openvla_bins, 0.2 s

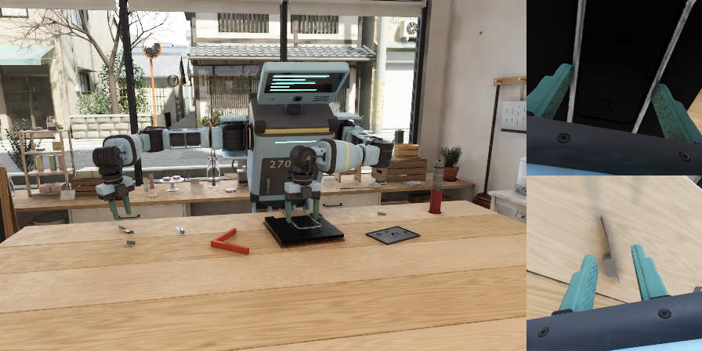R -496 134 1223, 10 94 32, 62 -32 72, 36. L 131 142 1174, 1 98 20, 97 -6 24, 84. Base. Camera 1201, -1 -98 -21

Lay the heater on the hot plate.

128 128 128 128 128 128 84 128 132 129 128 128 128 173 128 128 128
